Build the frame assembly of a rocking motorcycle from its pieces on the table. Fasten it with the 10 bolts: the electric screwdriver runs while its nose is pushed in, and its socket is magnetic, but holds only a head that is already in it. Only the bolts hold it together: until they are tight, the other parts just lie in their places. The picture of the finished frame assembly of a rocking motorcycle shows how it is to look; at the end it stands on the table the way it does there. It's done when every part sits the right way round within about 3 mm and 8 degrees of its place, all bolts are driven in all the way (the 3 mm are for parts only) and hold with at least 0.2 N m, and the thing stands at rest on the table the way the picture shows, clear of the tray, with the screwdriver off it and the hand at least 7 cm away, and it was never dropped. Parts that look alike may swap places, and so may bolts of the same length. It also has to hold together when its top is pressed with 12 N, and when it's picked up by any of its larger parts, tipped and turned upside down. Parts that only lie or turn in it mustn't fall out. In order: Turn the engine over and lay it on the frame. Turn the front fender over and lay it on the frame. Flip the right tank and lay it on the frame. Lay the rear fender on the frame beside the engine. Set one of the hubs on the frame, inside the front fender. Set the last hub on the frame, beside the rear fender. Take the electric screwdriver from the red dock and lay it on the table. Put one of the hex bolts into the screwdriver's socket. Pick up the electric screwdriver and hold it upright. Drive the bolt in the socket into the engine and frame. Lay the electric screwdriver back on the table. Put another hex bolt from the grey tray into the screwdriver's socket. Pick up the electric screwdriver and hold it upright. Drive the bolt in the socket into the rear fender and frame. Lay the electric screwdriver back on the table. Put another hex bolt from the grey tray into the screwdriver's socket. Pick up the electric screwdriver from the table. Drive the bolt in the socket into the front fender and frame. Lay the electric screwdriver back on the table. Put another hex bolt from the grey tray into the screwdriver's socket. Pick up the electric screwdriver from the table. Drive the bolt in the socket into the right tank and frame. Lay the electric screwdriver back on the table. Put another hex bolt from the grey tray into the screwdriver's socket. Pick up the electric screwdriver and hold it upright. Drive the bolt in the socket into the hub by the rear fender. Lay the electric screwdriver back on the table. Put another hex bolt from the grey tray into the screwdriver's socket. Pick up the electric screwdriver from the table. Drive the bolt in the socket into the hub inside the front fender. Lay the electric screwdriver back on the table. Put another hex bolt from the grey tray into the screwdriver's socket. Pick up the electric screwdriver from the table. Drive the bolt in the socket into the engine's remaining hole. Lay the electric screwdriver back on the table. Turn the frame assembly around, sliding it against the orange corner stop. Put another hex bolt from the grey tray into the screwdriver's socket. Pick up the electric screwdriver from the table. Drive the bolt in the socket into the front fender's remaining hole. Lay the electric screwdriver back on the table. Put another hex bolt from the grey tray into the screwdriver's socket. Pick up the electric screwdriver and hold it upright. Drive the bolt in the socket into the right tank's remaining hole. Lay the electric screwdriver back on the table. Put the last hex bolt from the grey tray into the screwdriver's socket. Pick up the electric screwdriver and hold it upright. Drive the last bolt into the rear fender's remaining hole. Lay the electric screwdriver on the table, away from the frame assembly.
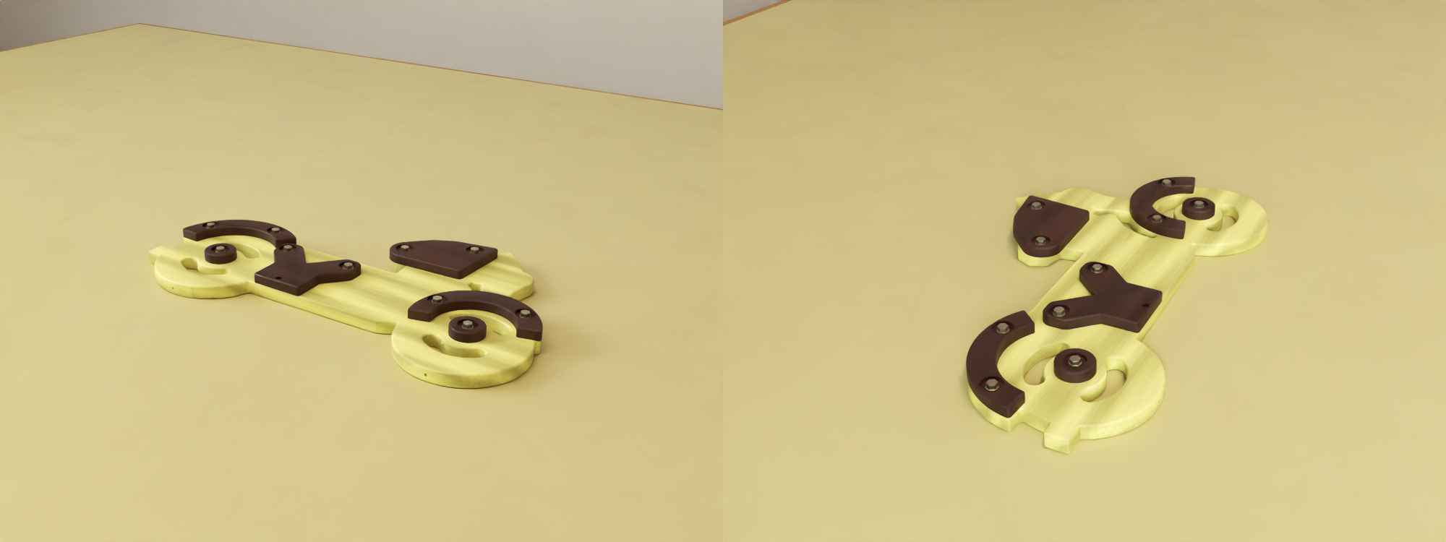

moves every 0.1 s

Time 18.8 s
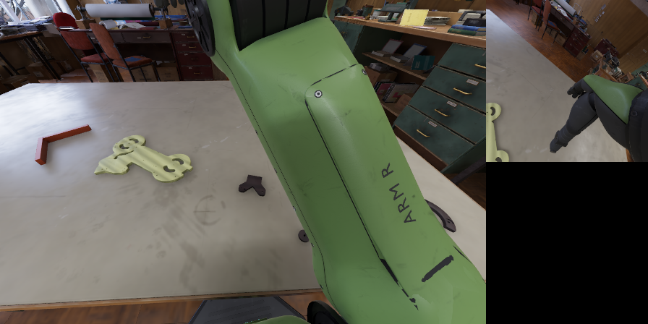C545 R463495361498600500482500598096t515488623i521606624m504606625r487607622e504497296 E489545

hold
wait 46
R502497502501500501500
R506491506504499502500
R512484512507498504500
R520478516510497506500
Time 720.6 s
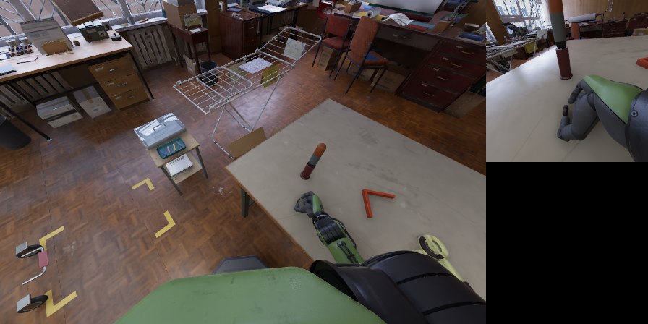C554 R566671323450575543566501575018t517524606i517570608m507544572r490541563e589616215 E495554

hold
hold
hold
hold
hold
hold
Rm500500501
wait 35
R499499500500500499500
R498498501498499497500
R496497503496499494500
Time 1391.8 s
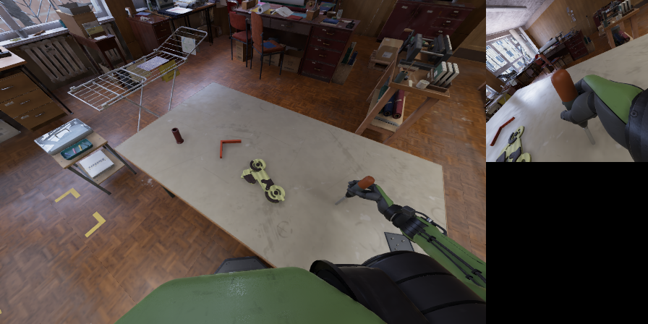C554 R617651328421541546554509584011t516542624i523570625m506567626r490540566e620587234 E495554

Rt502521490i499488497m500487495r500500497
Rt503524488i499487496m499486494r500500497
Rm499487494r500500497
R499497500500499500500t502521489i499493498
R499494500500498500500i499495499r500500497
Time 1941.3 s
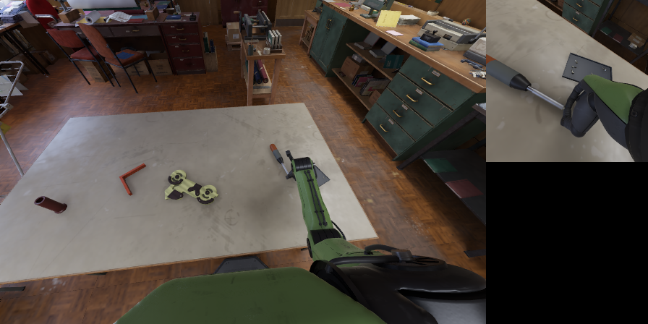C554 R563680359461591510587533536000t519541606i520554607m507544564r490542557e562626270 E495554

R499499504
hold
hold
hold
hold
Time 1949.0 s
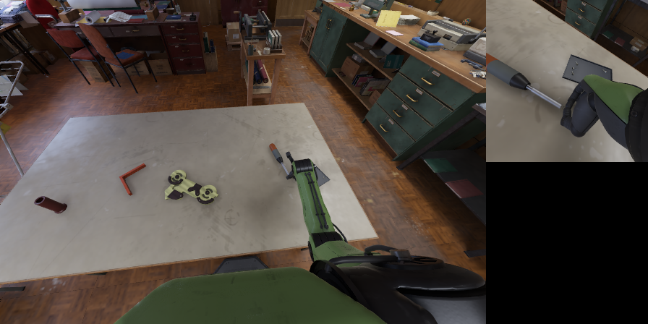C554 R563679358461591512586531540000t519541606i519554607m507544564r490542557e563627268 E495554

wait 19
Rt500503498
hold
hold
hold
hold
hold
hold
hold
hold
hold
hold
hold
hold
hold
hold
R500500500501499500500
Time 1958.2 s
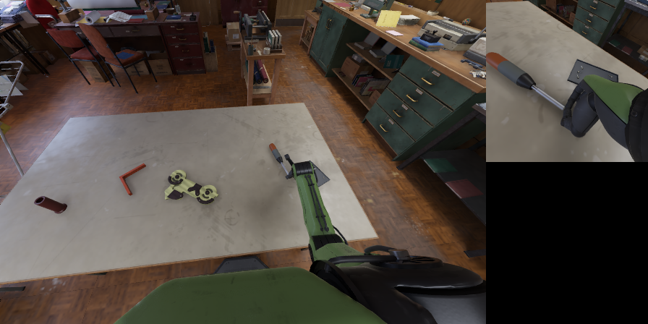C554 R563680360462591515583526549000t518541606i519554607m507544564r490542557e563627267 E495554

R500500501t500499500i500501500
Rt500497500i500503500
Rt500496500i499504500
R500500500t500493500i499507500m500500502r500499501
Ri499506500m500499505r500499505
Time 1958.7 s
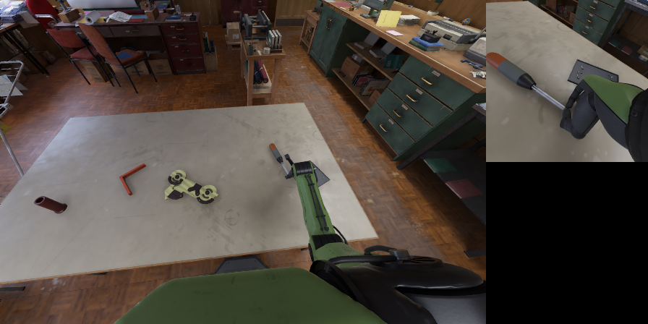C554 R563680361462591515583526549000t518536606i518558607m507544564r490542557e563627267 E495554

Rt499496500m500500506r500499505
Rm499500506r500499506
Rm499500505r500499505
R500498500
R500492500m500500502
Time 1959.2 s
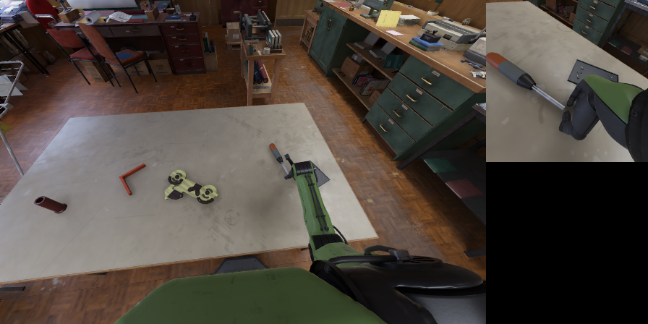C554 R563679361462591515583526549006t518533606i518563608m506543573r490540565e563627267 E495554

R500485500500500499500
R500478499501499499500
R499474499502499498500m500500501
R499473500503499498500
R500478500503499499500
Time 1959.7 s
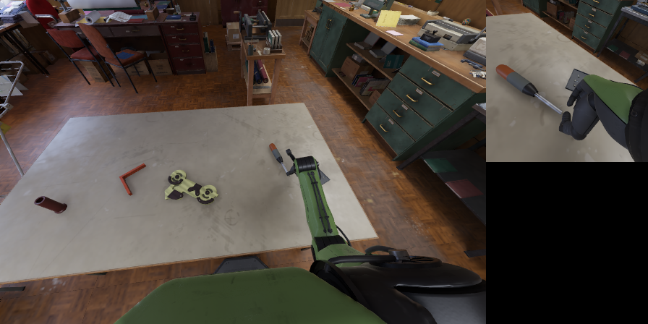C554 R563670360464592516583524551006t517532606i518563608m506543574r490540566e565627266 E495554

R500488500502499499500
hold
hold
hold
hold
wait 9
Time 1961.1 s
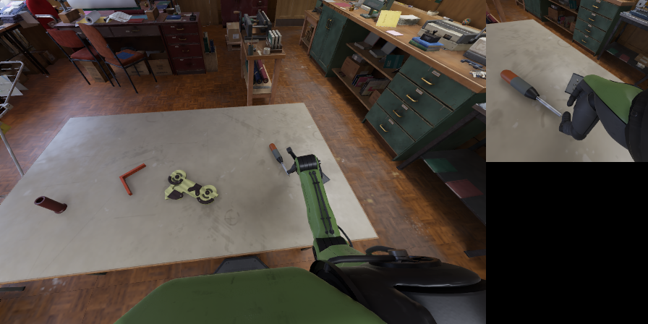C554 R563665361465592518583521552006t517532606i518563608m506543574r490540566e566627265 E495554

hold
hold
hold
hold
hold
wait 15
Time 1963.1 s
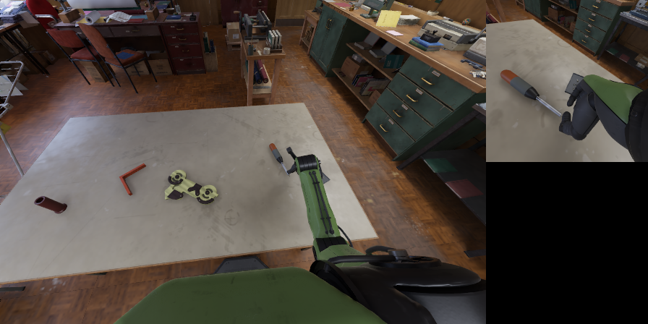C554 R563665361465592518583521552006t517532606i518563608m506543574r490540566e566627265 E495554

hold
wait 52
R500498500
R499494500
R499490500
hold
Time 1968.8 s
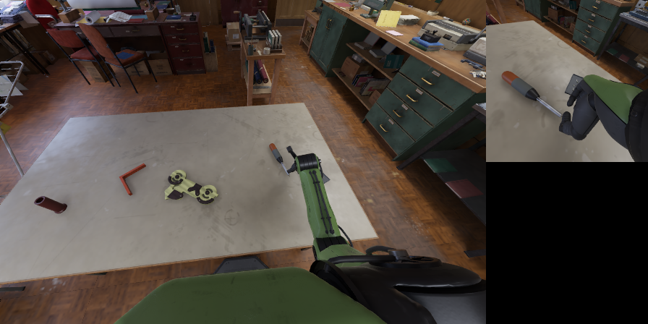C554 R563664361465592518583521552006t517532606i518563608m506543574r490540566e566627266 E495554

hold
R500500499500500500500
hold
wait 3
Rt500499501i500500501
Rt500496505i499505507m500500505
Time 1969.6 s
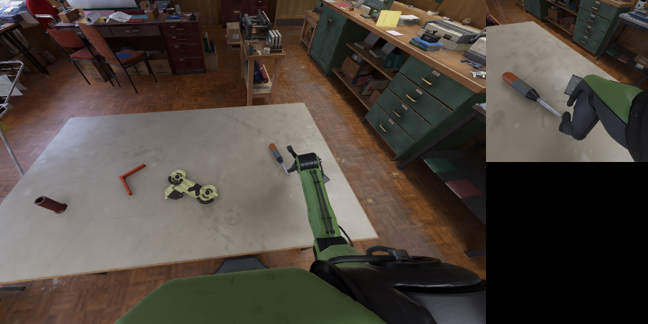C554 R563662360465592518583521552006t517532606i518563608m506543574r490540566e566627265 E495554

Rt501487514i500518516m499507525
Rt501472518i502532516m498532545
Rt499463511i504533508m500557542
Rt499472503i505522500m501555523
Rt497484499i504509499m501529505
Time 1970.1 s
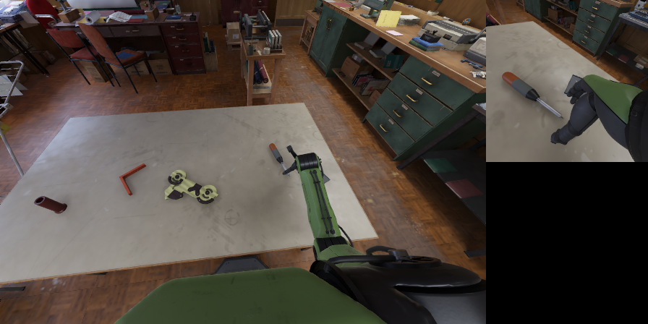C554 R563662360465592518583521552079t517499625i520600626m505585624r490540566e566627265 E495554

Rt498493499i503504499m501512500
hold
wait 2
Rm500501500
B500500501
R498500501500499500500 B500500507
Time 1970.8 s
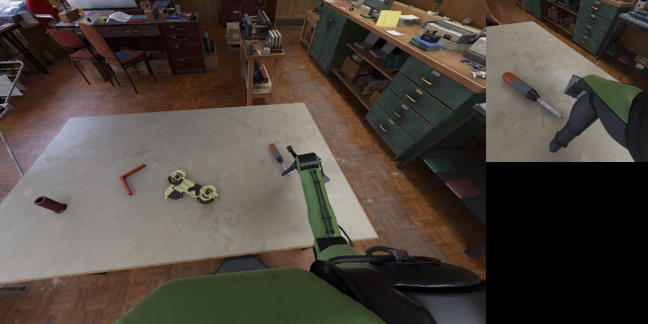C554 R563662360465592518583521552096t515488623i524606624m506606625r490540566e566627265 E495554

R492500504500498501500 B500500519
R484499508500496502500 B500500533
R477499511500494502500 B500500546
R474499511500493502500 B500500557
R475499509500493502500 B500500566
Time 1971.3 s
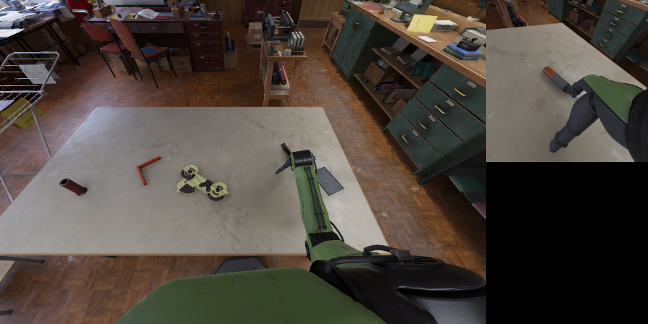C554 R555662364462591516579523557096t515488623i524606624m506606625r490540566e559627270 E495554

R479500507500494502500 B500500572
R483500506500495501500 B500500577
R487500504500496501500 B500500579
R491500503 B500500579
B500500577
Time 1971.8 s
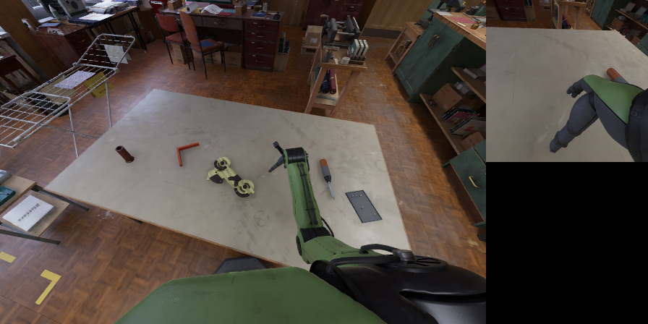C554 R546662367458590512572525564096t515488623i524606624m506606625r490540566e555627272 E495554

R500499500 B500500572
R505499498500501500500 B500500565
R510500496500503499500 B500500557
R515500494500504499500 B500500546
R519500492500505498500 B500500534
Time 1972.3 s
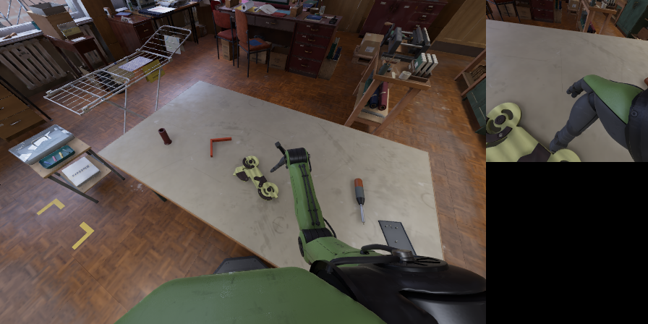C554 R549662366459590513575524562096t515488623i524606624m506606625r490540566e557627271 E495554

R523500491500506498500 B500500521
R525501490500507498500
R525501490500507498500
R520501491500506498500
R512500494
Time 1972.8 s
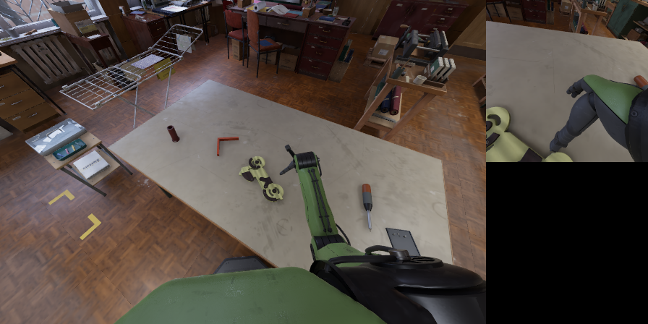C554 R561662361464592518582522553096t515488623i524606624m506606625r490540566e565627266 E495554

R505500497
hold
hold
hold
hold
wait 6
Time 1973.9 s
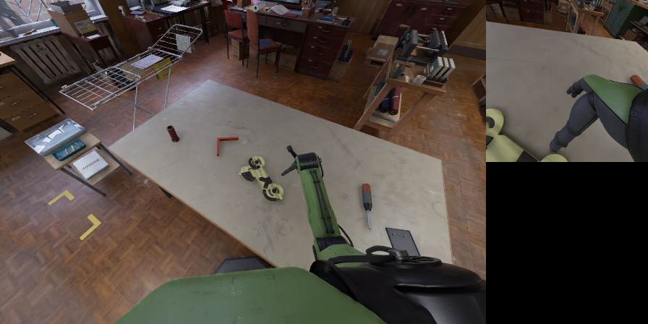C554 R563662360465592518583521552096t515488623i524606624m506606625r490540566e566627266 E495554

hold
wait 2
R502501500500501500500t500509501i500491501m500495500
R512503498498503499500t500516501i500484501m500488500
R523504497496506497500t500515501i500486501m500488500
R535505495495508496500t500512500i500488500m500488500
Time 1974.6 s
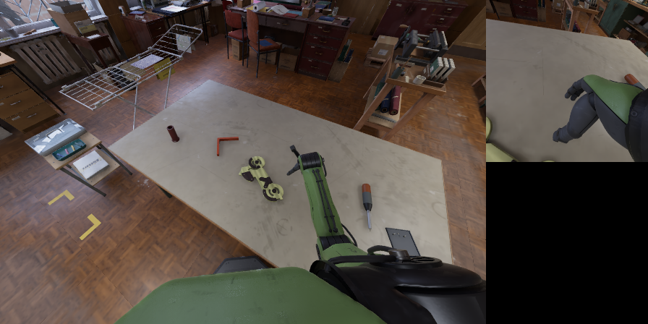C554 R569664360468593517586521547074t515503624i524590626m506595625r490540566e568626266 E495554

R543505493494510495500i500490500m500488500
R548505491493512494500t500507500i500496500m500488500
R549503490493513494500t500505500i500496500m500495500
R550502489493514494500t500501500i500499500m501500500
R550501488493514494500t500505500i500496500m500499500r500500499
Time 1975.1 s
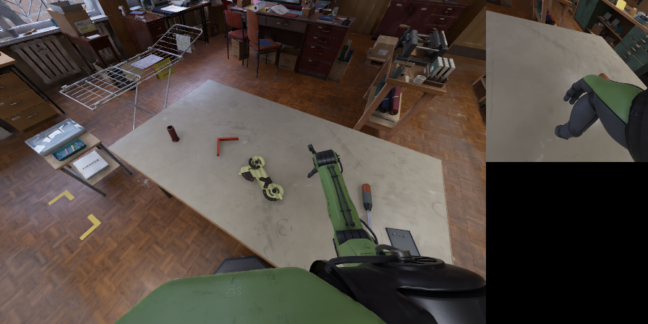C554 R594666355481598511596516524057t515511624i524582625m507584625r490540566e579621269 E495554

R550501486494514494500t500507500i500496500m500497500r500500497
R549500485494514494500i500496500
R549500483494515494500t500498500i500501500m500499500r500500502
R549500483495515495500r500500503
R548499481496515494500
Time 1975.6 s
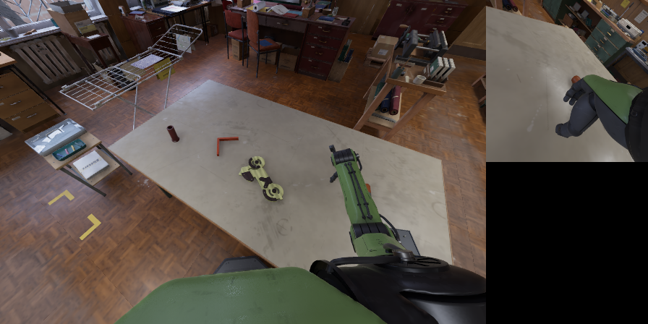C554 R620667347492600504600508496052t515514624i524580626m506581625r490540566e589615272 E495554

R547497480496514494500
R546495478496514494500
R545493477497514494500
R542492477497514494500
R537493478498512495500
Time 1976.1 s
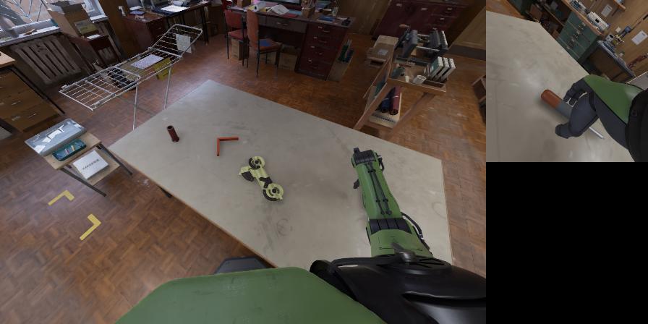C554 R643664336503600499596497471053t515513624i524581626m506581625r490540566e597608273 E495554

R527498483499509496500
R518502487500506497500
R509502493500503499500
hold
hold
hold
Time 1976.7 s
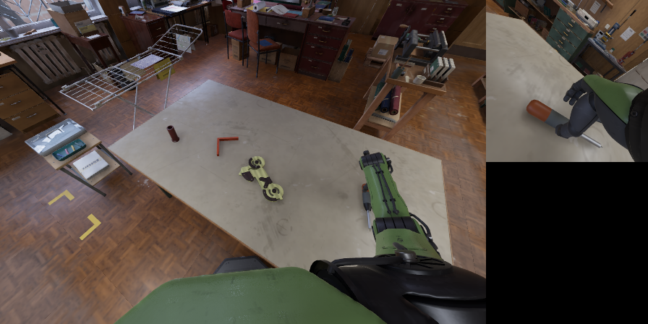C554 R650665332506600498593494464054t515513624i524581626m506581625r490540566e599605273 E495554

hold
hold
hold
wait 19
R500502500
R500509500501500501500
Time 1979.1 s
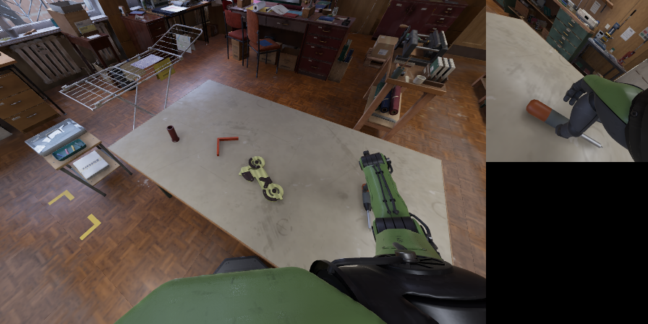C554 R650665332505600499593494464054t515513624i524581626m506581625r490540566e599606273 E495554

R500516501501499502500
R500522501502499503500
R499524501502499503500
R499520500502499502500
R500513500
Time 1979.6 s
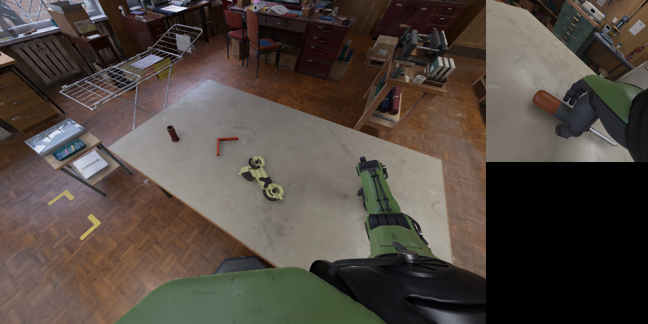C554 R650676332501600501594500466054t515513624i524581626m506581625r490540566e596607275 E495554

R501506500501500500500
R500502500
hold
R499500500500500500500
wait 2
Rt500502500i500498500m500498500
Rt500506500i500495500m500495500
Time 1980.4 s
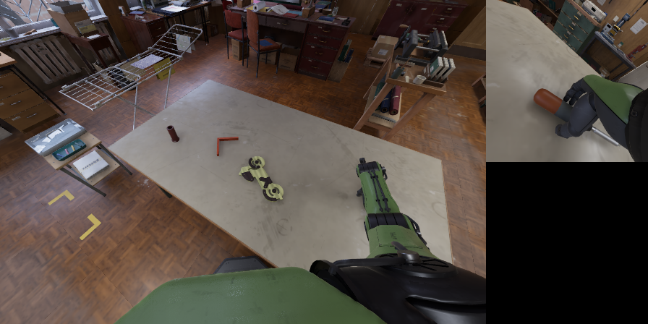C554 R650677332501600502594500465053t515513624i524580626m506581625r490540566e596607276 E495554

Rm500495500
Rt500505500i500495500m500495500
Rt500504500i500495500m500495500
Rt500504500i500495500m500495500
Rt500504500i500498500m500495500
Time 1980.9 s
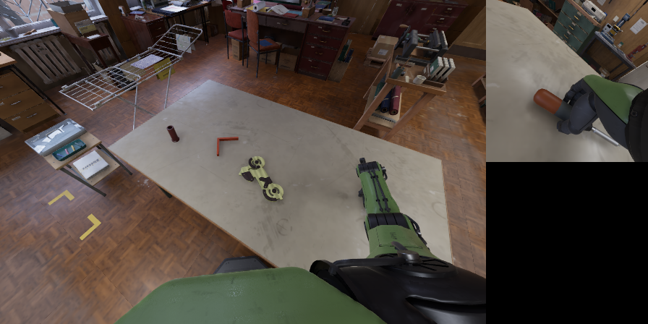C554 R650677332501600502594500465037t516521624i524572626m506572625r490540566e596607276 E495554

R500500500t499504500i500501500m500501500
Rt499504500i500501500
Rt500504500m500502500
Rt500505500
R500498500t500505500
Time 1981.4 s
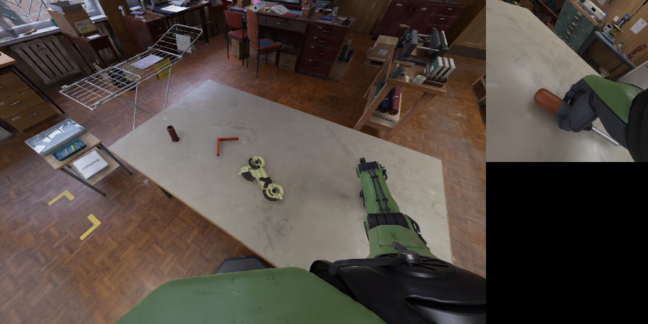C554 R650677332501600502594500465033t515526625i524574626m506574626r490540566e596607276 E495554

Rt500506498i500495499m500496499
Rt502516495i499489498m500490497r500500497
Rt503526490i498484496m499485495
Rt503528490i498484496r500500497
Rm499486495r500500497
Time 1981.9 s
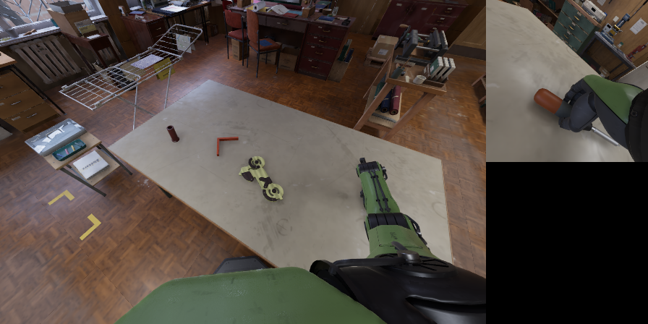C554 R650677332501600502594500465029t515528624i523572625m506572625r490540563e596607276 E495554

Rr500500497
Rr500500497
Rr500500497
hold
Rr500501498
Rr500501498
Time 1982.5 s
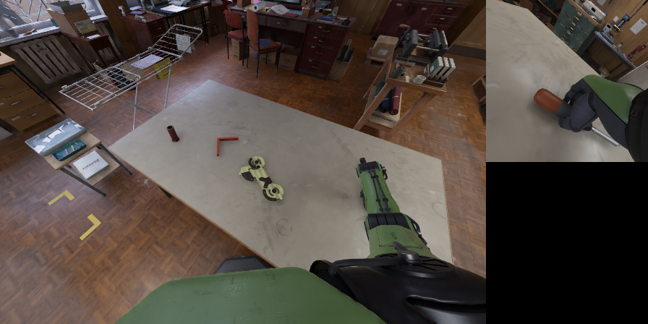C554 R650677332501600502594500465029t515528624i523572625m506572625r490541558e596607276 E495554

hold
Rr500501499
hold
Rr500501499
Rr499501499
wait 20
Rt502528489
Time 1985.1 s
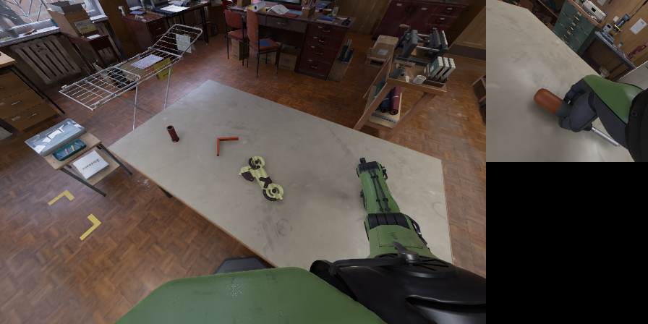C554 R650677332501600502594500465029t515528624i523572625m506572625r489543555e596607276 E495554

hold
hold
hold
R500494500t503527490
R503484501499501498500
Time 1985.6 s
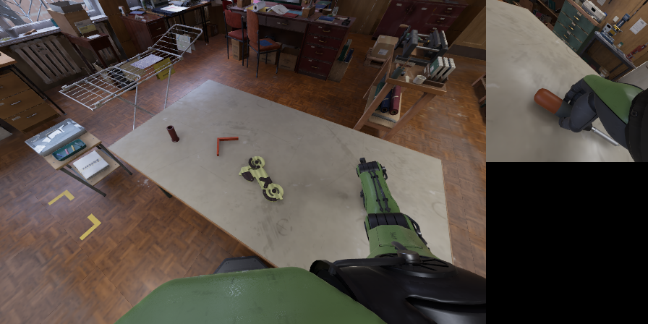C554 R650676332501600502594500465029t514528624i523572625m506572625r489543555e596607276 E495554

R509475505501501497500
R519469510505500495500m500486495
R524469516510499493500
R524472520513497492500
R520476522515496492500
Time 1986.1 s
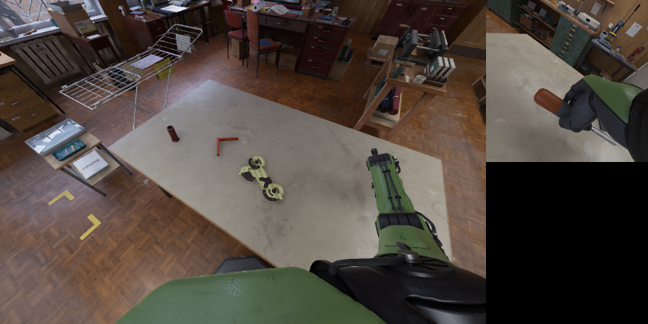C554 R660663339511598514594495466029t514528624i523572625m506572625r489543555e601603274 E495554

R516477523515495493500
R510477523515493493500
R505478523515492494500
R499481521514490494500
R494483519513489495500
